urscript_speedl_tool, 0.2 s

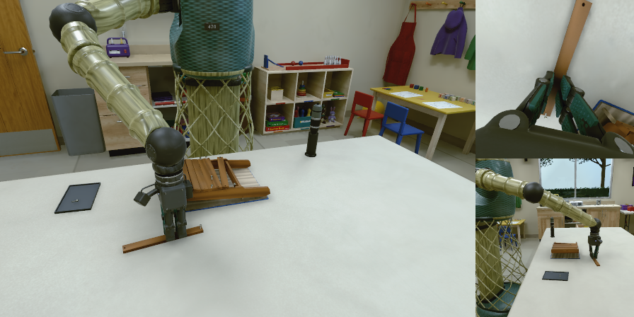R -151 492 574, 0 100 0, -40 0 91, 15. Base. Camera 517, 1 45 89, 100 -2 0

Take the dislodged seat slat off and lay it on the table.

speedl(in_tool([0.003, 0.001, -0.012, 0.00, 0.00, 0.00]), a=5)
rq_move(221)
set_base([0.000, 0.000, 0.00])
